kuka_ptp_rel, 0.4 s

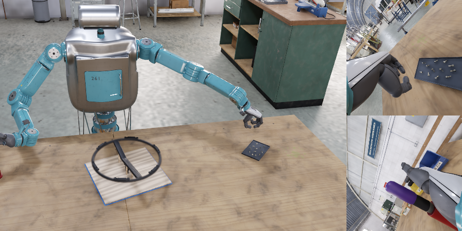R joints 27 43 -30 85 116 76 26, 584 -516 180, 91 -24 35, -26 -97 0, 0, tips 64 95 80, 23 80 105, 4 84 111. L joints 81 50 -58 23 35 -68 68, 533 723 88, 0 1 -100, 0 -100 -1, 4, tips 18 -33 106, 18 -61 108, 6 -43 74. Torso joints 236. Base. Camera 1930 -95 1093, -82 23 -52, 24 97 5

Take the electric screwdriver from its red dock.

R: PTP_REL {A1 5.82, A2 -3.25, A3 -0.50, A4 -5.88, A5 -0.74, A6 -3.11, A7 -1.05}
L: PTP_REL {A1 0.02, A2 -0.03, A3 0.00, A4 -0.06, A5 -0.01, A6 0.02, A7 -0.02}
